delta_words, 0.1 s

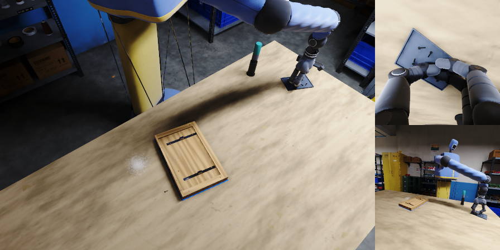R 592 937 983, 0 100 0, -72 0 -70, 0, tips 0 -5 157, 15 5 159, -15 3 159. Base. Camera 954, 0 80 60, 100 -1 0

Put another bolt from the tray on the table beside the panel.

R up 4 near 1 tipaway 0t500501500i500499500m500501500
